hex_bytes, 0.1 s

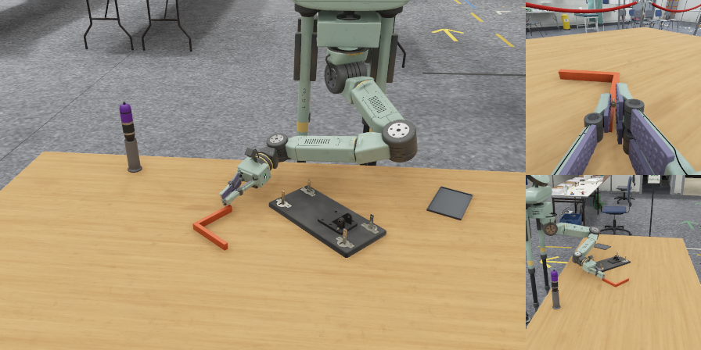R -106 744 1174, -61 26 -75, -78 0 63, 5. Base. Camera 788, 0 50 87, 100 1 0

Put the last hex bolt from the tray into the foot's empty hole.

8597D97D180D7AF7FCFF8800800800
